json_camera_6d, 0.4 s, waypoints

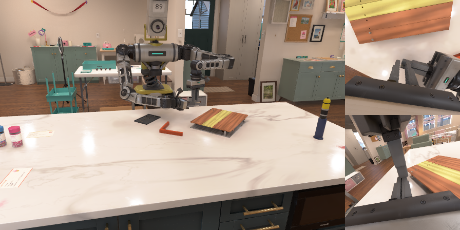R 128 -77 1572, 80 -4 60, 58 29 -76, 2. L 141 -102 1563, -2 94 34, -82 18 -55, 15. Base. Camera 559, 2 -94 -34
{"right": {"position": [0.128, -0.077, 1.572], "rotation": [0.146, -0.956, -0.254, 0.579, 0.291, -0.762], "gripper": 0.002}, "left": {"position": [0.141, -0.102, 1.563], "rotation": [0.576, 0.289, -0.765, -0.818, 0.181, -0.547], "gripper": 0.015}, "base": [0.000, 0.000, 0.000]}

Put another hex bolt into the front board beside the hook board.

{"right": {"position": [0.128, -0.077, 1.572], "rotation": [0.150, -0.956, -0.252, 0.577, 0.292, -0.763], "gripper": 0.000}, "left": {"position": [0.141, -0.097, 1.565], "rotation": [0.576, 0.289, -0.765, -0.817, 0.181, -0.547], "gripper": 0.015}, "base": [0.000, 0.000, 0.000]}
